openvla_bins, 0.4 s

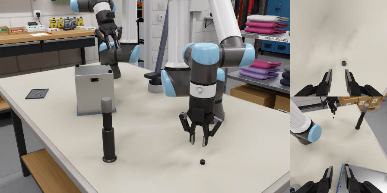R -145 -234 1215, 29 95 -14, -88 21 -42, 27. L 171 132 864, 0 93 36, 91 14 -38, 30. Camera 1275, 0 -94 -35

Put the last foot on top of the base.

132 128 82 63 123 90 82 138 150 128 128 122 127 90
